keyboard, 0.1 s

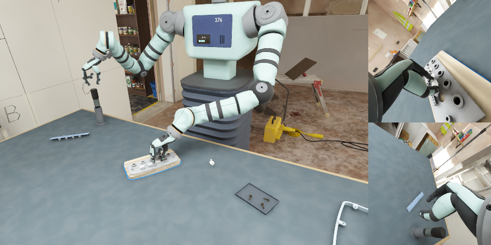R -432 273 1006, 0 100 0, -95 0 -31, 15, tips 13 20 104, 13 59 105, 5 36 62. L -127 516 729, -16 98 -9, 89 19 42, 9, tips 13 -24 104, 13 -54 106, 5 -37 54. Base. Camera 549, -2 44 90, 100 4 0

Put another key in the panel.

R> x1 L> x9
